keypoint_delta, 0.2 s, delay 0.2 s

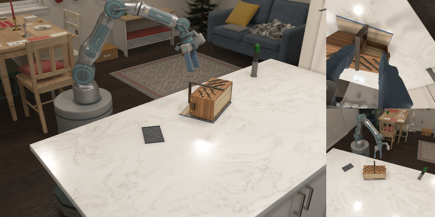R 184 699 1840, 34 93 -11, 48 -7 88, 62. Base. Camera 1674, -1 47 88, 100 1 0

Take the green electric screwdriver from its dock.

R501501500500500500500500500 B529550501
